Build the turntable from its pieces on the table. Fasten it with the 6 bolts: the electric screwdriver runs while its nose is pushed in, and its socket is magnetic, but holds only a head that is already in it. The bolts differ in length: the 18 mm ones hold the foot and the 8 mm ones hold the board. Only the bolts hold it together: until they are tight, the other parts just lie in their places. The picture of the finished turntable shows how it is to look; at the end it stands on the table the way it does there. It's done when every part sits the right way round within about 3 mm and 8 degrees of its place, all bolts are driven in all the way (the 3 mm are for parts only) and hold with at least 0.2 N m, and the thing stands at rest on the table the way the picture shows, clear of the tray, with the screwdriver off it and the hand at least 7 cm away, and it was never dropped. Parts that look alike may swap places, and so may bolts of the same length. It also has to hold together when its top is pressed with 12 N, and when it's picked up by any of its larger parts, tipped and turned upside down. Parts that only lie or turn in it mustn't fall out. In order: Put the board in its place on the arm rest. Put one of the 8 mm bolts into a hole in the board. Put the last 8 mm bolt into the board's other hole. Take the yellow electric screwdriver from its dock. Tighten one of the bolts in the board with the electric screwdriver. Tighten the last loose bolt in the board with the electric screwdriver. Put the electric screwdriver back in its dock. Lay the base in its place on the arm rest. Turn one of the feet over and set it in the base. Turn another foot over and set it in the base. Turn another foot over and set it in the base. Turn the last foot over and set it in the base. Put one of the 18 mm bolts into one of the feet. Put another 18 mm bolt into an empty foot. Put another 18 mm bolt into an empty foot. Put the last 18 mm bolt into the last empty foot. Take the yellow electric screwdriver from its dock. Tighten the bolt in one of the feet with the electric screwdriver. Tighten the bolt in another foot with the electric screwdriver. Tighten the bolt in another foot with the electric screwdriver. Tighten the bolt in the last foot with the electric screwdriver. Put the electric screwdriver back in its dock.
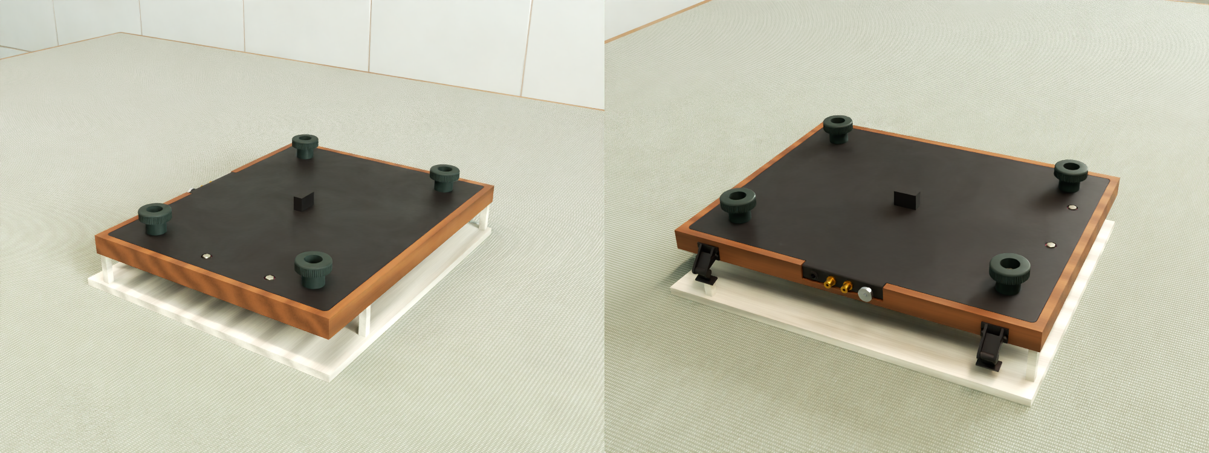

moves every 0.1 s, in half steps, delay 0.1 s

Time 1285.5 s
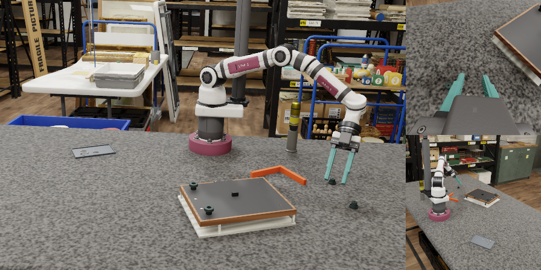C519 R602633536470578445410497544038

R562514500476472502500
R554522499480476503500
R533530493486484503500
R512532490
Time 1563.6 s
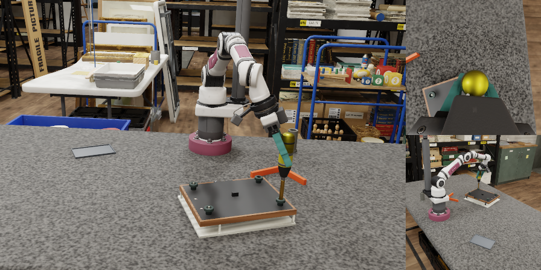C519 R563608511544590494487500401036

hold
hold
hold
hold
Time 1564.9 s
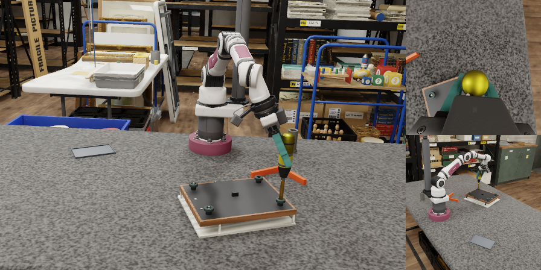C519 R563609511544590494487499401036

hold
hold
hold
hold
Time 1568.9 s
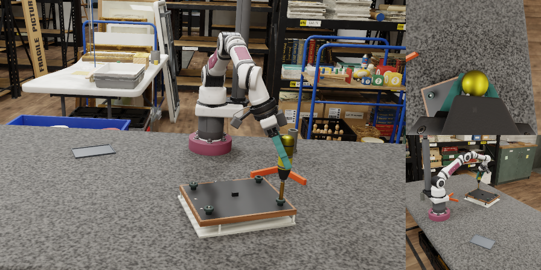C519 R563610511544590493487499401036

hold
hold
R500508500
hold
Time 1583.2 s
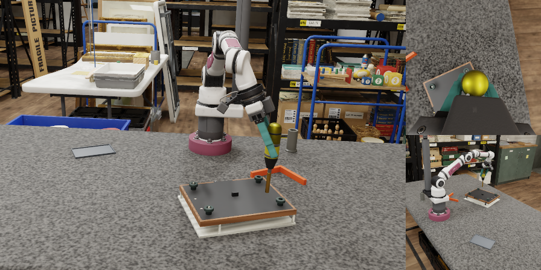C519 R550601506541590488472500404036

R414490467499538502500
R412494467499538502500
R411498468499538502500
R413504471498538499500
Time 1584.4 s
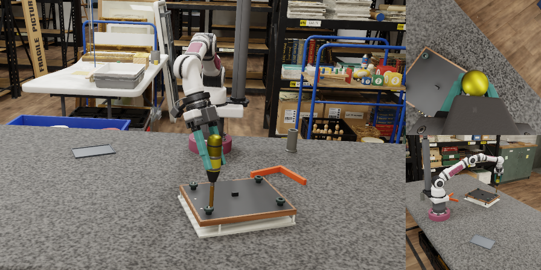C519 R513606491530590467426500433036

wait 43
R499498502
R499500504
R497500503
R497500503
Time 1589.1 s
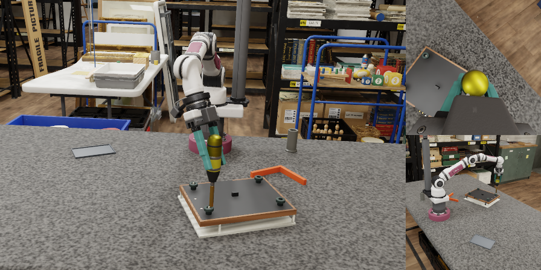C519 R513606492530590467426500433036

R497500503
R497500503
R497500503
R497500503
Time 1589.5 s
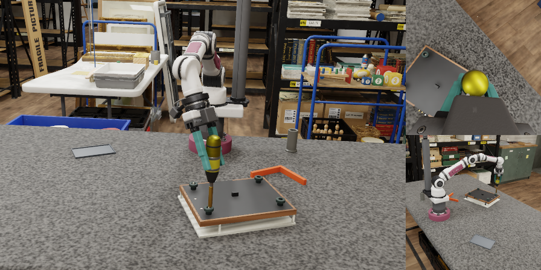C519 R512606492530590467426500433036

R499500504
R498500506
hold
R497500501
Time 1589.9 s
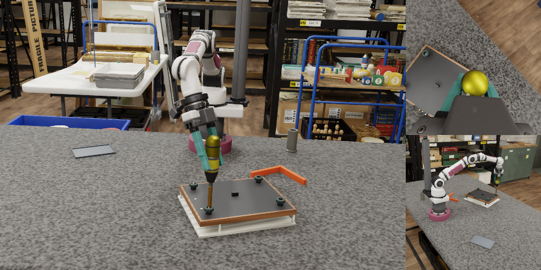C519 R512607493530590467426500433036

hold
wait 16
R500500500
hold
R500500500
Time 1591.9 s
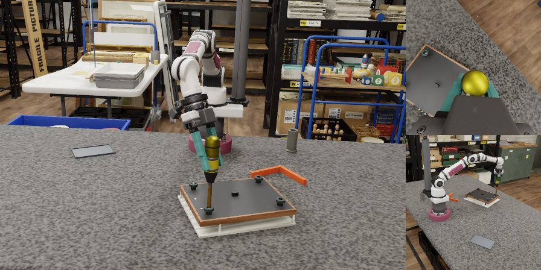C519 R512607493530590467426500433036

R500500500
hold
hold
hold
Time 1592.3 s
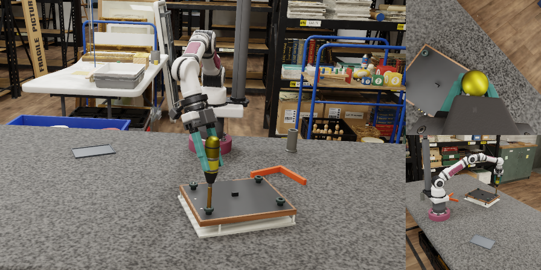C519 R512607493530590467426500433036

hold
hold
hold
hold
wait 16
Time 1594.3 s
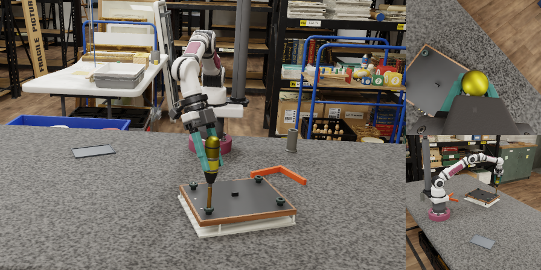C519 R512607493530590467426500433036

hold
hold
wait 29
R501496503
R501494503
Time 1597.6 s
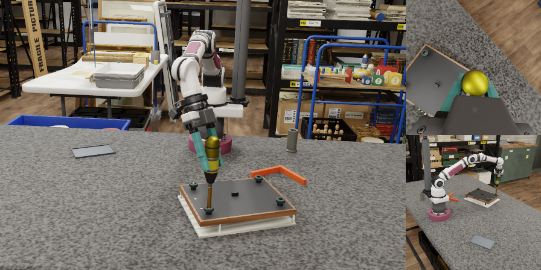C519 R512607493530590467426500433036

hold
hold
hold
hold
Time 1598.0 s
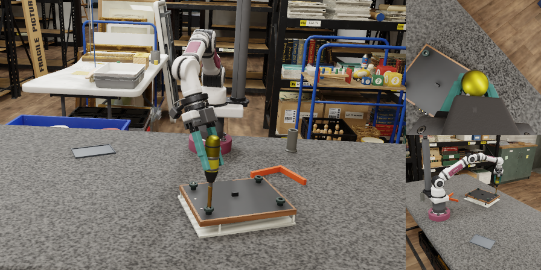C519 R512607493530590467426500433036

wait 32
R500500500
R500502500
R500502500
R500502500
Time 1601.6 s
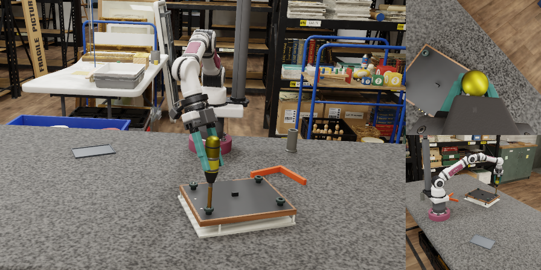C519 R512607493530590467426500433036

hold
hold
hold
hold
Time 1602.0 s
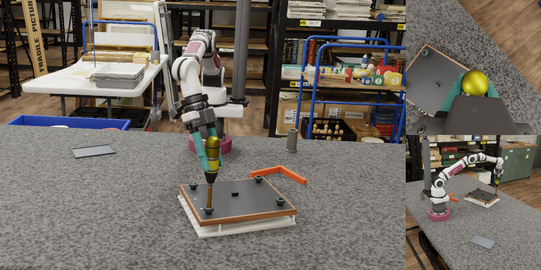C519 R512607493529590467426500433036

hold
hold
hold
hold
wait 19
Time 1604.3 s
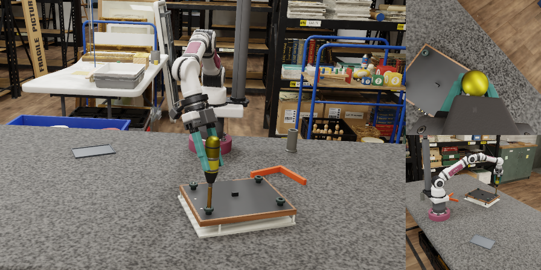C519 R512607493529590467426500433036

hold
hold
hold
hold
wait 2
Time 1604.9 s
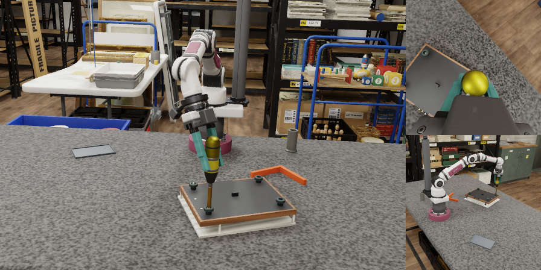C519 R512607493529590467426500433036

hold
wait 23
R500498500
R500494500
R503490499
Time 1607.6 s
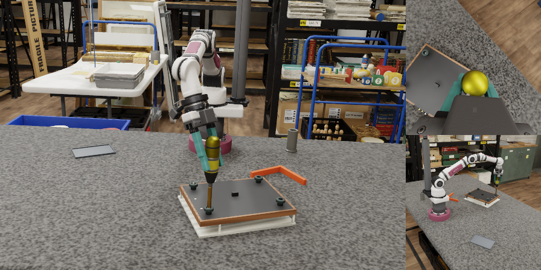C519 R512607493530590467426500433036

R504488495
R504490495
hold
hold
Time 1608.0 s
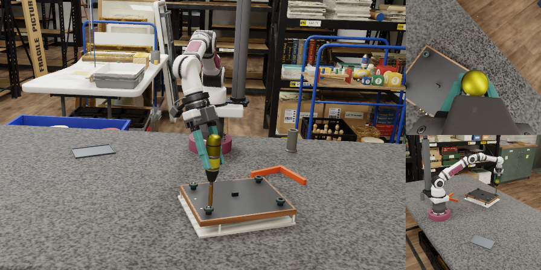C519 R513606493530590467426500433036

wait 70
R497500501
R495502502
R492502503
hold
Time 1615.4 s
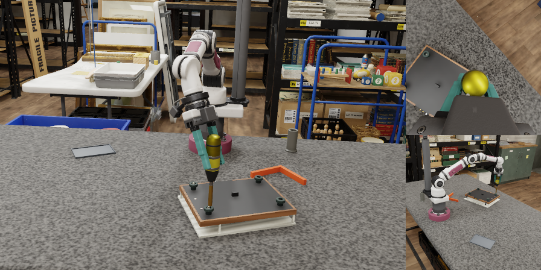C519 R512606493530590467426500433036

R497500501
hold
hold
hold
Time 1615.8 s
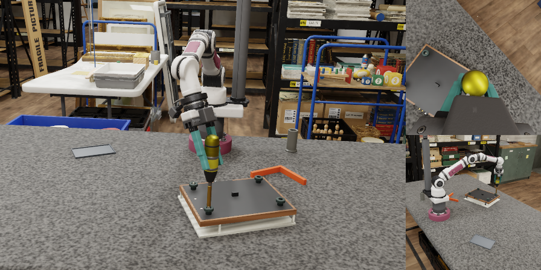C519 R512606493530590467426500433036

hold
hold
hold
hold
hold
hold
hold
hold
hold
hold
hold
hold
hold
R499498502
R499500502
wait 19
R497500501
R497502501
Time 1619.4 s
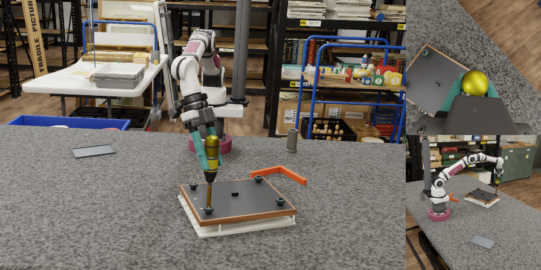C519 R512607493530590467426500433036

R500500500
hold
R500500500
R500502500
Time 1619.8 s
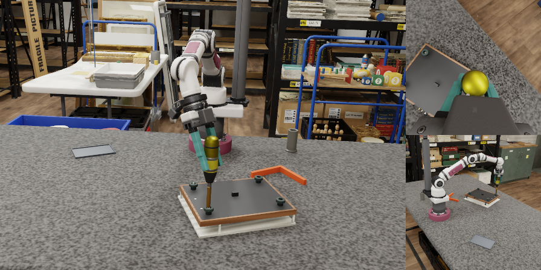C519 R511607493530590467426500433036

hold
hold
hold
hold
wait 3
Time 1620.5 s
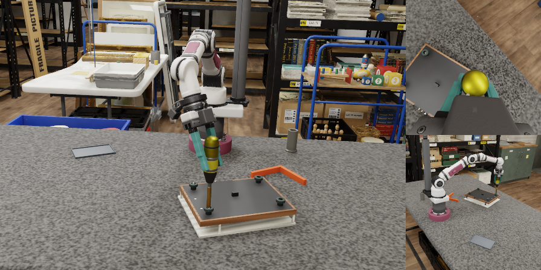C519 R511607493530589467426500433036

hold
hold
hold
hold
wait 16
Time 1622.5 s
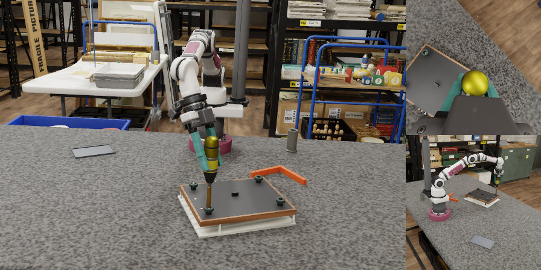C519 R511607493530589467426500433036

hold
hold
hold
hold
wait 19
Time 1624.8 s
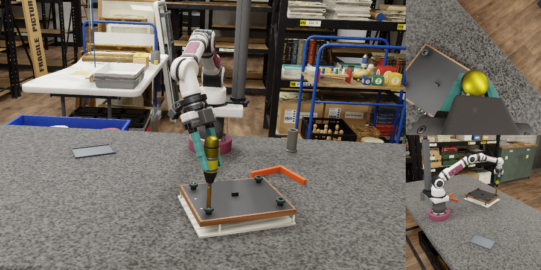C519 R511607493530589467426500433036

hold
hold
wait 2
R500504500
R500506500
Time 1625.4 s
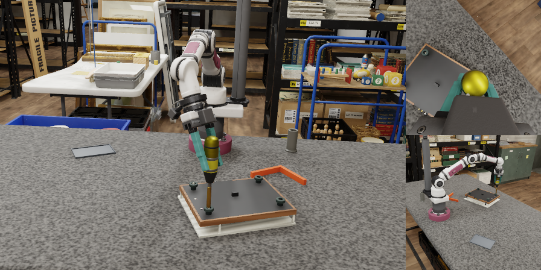C519 R511607493530589467426500433036

R500508500
R500510500
R500510500
hold
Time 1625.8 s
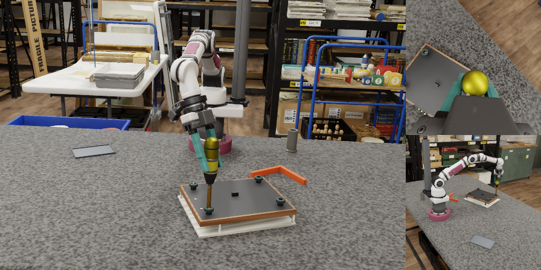C519 R512608494530589467426500433036

hold
hold
hold
hold
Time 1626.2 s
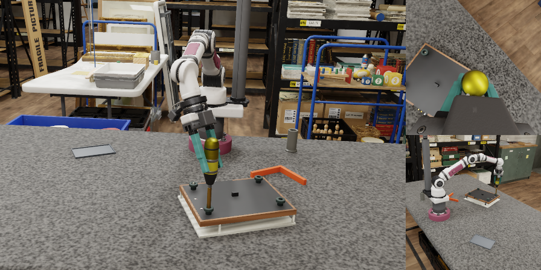C519 R512608494530589467426500433036

R500502500
R500500500
R500498500
hold
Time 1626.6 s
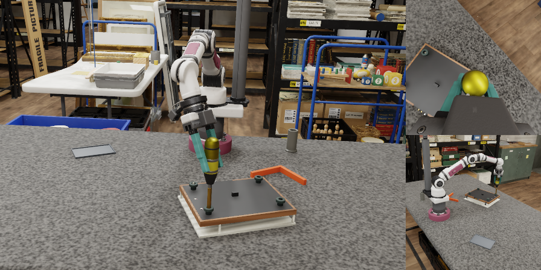C519 R512608494530589467426500433036

hold
hold
hold
hold
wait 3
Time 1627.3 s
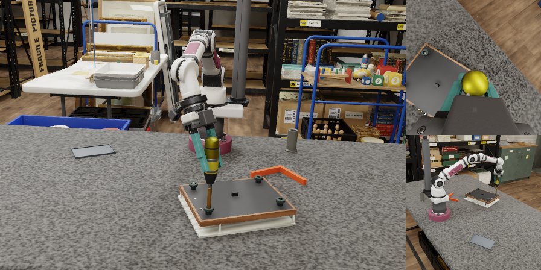C519 R512608494530589467426500433036

hold
hold
hold
hold
hold
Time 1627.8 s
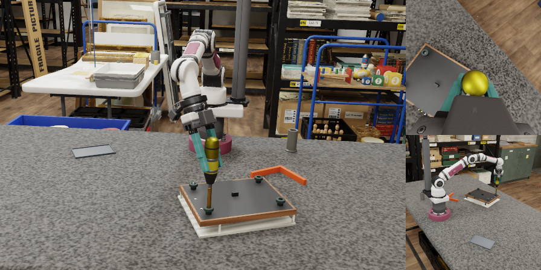C519 R512608494530589467426500433036

hold
hold
hold
hold
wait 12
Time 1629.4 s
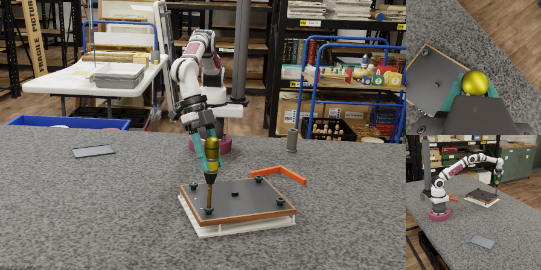C519 R512608494530589467426500433036

hold
hold
hold
hold
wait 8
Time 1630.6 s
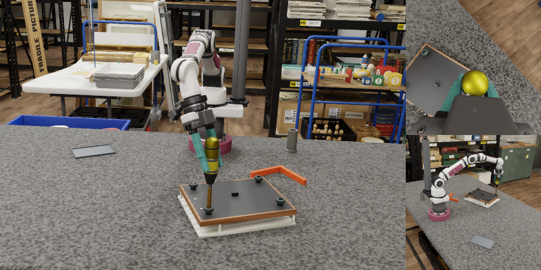C519 R512608494530589467426500433036

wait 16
R500502500
R500504500
R500506500
R500508500
R500508500
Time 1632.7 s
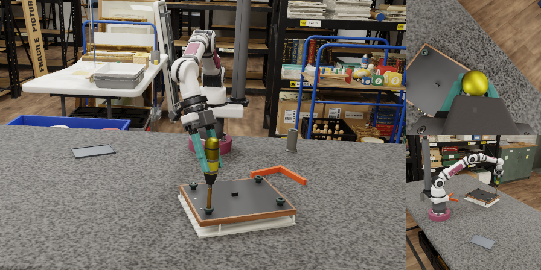C519 R512608494530589467426500433036

R500508500
R500508500
hold
hold
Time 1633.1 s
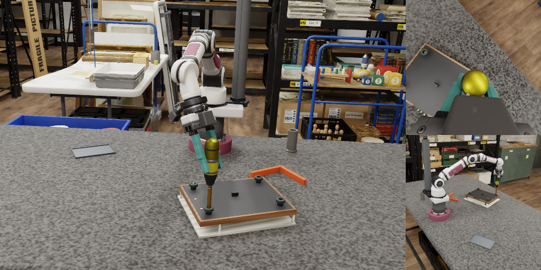C519 R512609494530589467426500433036

hold
hold
hold
hold
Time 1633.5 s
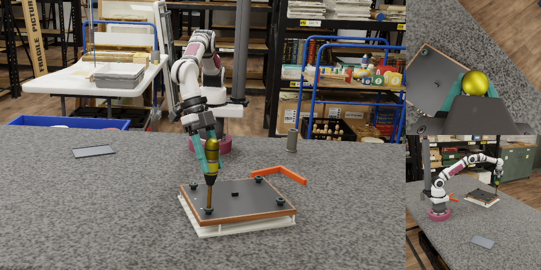C519 R512609494530589467426500433036

hold
hold
hold
hold
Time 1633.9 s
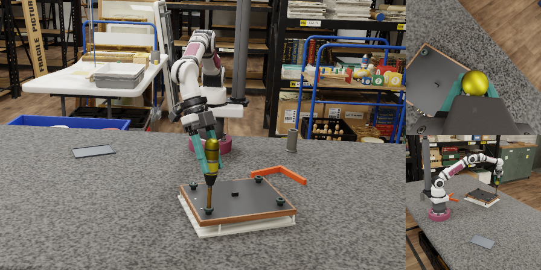C519 R512609494530589467426500433036

hold
hold
hold
hold
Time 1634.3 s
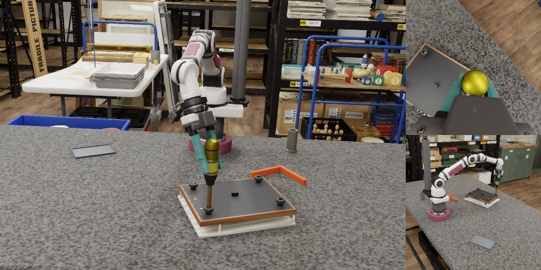C519 R512609494530589467426500433036

hold
hold
hold
hold
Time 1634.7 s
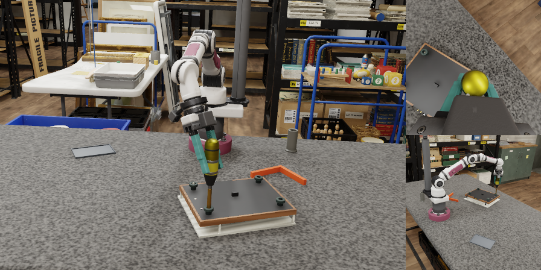C519 R512609494530589467426500433036

hold
hold
hold
hold
